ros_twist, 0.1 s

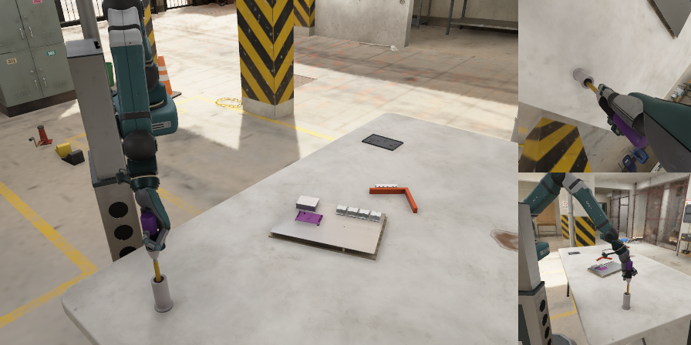R -80 -616 213, -66 -56 -50, 71 -24 -66, 0, tips 69 94 79, 21 57 89, 5 45 76. Base. Camera -92 -1436 815, 31 82 -48, 93 -37 -4

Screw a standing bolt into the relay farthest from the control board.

twist: {linear: {x: 0.000, y: 0.000, z: 0.084}, angular: {x: 0.00, y: 0.00, z: 0.00}}
gripper: {position: 0.000}
thumb: {thumb_x: 0.000, thumb_y: 0.000, thumb_z: 0.000}
index: {index_x: 0.000, index_y: 0.000, index_z: 0.000}
middle: {middle_x: 0.002, middle_y: -0.004, middle_z: -0.011}
cmd_vel: {linear: {x: 0.000, y: 0.000}, angular: {z: 0.00}}
